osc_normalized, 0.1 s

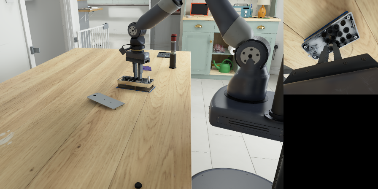R 561 -16 54, 0 -1 -100, 99 -14 0, 17. Base. Camera -5 991 429, 44 -81 -38, -88 -47 0

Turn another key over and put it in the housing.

[0.002, 0.001, -0.013, 0.000, 0.000, 0.000, 0.74, 0.000, 0.000, 0.000]
